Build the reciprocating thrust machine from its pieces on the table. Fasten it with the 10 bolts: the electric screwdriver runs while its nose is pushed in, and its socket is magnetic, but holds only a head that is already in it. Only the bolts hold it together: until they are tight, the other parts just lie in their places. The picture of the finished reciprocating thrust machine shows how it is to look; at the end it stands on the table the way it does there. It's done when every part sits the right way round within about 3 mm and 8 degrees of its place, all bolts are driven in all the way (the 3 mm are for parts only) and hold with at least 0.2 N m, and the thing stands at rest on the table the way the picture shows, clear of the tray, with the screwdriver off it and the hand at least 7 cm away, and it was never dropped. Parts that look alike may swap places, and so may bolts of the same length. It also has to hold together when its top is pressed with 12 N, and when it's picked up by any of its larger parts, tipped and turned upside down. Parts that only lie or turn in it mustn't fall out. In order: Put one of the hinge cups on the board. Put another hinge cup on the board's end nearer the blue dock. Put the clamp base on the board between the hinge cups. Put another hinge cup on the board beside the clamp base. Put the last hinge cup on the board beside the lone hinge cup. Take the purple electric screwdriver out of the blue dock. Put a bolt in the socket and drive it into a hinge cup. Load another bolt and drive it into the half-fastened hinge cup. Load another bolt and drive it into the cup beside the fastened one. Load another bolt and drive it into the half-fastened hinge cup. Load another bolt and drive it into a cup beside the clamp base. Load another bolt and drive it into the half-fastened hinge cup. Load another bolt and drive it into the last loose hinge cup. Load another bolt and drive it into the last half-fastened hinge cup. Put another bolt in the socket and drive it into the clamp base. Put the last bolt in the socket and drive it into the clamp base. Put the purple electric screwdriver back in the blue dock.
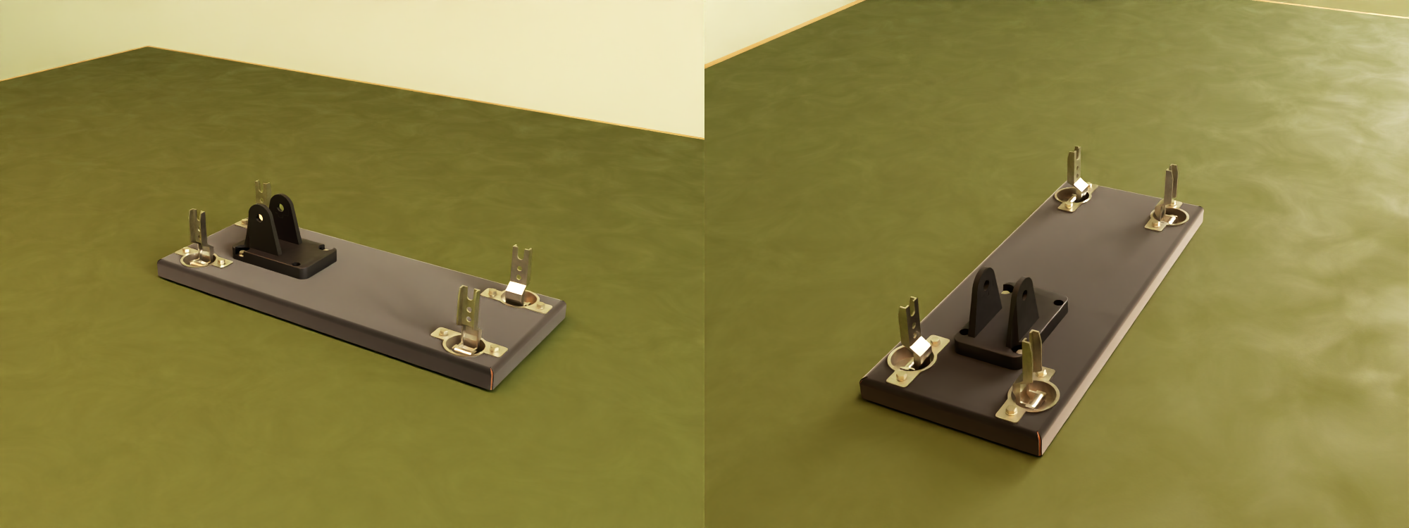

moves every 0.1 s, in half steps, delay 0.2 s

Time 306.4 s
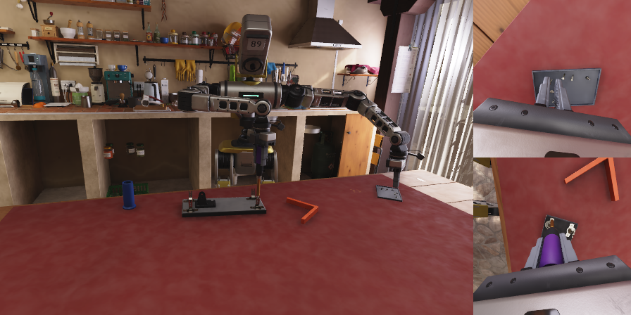C517 R525587517500600500561500421030e455529534 L685621555508600494440500420010e647532613

R500504500 L503526501500476500500
R498504501 L502520499499486498500
R498504501 L500514500
R498504501 L500512500500498500500
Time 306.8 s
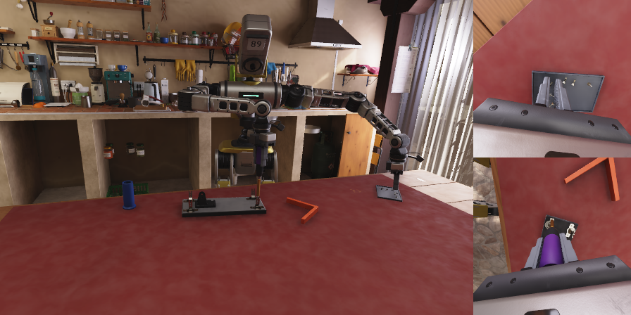C517 R525588517500600500561500421030e455530534 L685625555508600495451500413010e647534611

R500506500 L500510500
hold
hold
hold
